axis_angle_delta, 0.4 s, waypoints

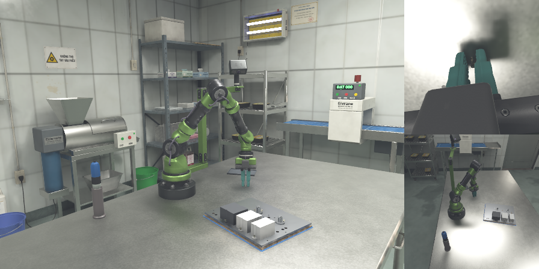R 199 257 775, 9 -14 -99, -87 -49 -1, 13. Camera 948 -901 1259, -65 74 -18, 75 66 -2

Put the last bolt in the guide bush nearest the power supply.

position: -0.1 0.3 1.4; rotation: -0.86 -0.51 0.03 25.2
